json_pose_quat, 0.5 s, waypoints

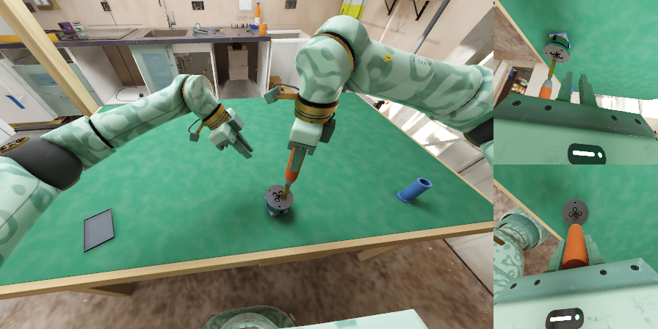R 435 -155 242, -1 0 -100, 87 -49 -1, 33. L 534 -51 187, -16 -59 -79, 97 -26 0, 15. Base. Camera 182 -9 524, 67 -7 -74, -11 -99 0
{"right": {"position": [0.435, -0.155, 0.242], "rotation": [0.002, -0.864, -0.504, 0.003], "gripper": 0.033}, "left": {"position": [0.534, -0.051, 0.187], "rotation": [0.197, 0.751, 0.576, -0.257], "gripper": 0.015}, "base": [0.000, 0.000, 0.000]}

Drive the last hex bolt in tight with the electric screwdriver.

{"right": {"position": [0.434, -0.155, 0.234], "gripper": 0.000}}
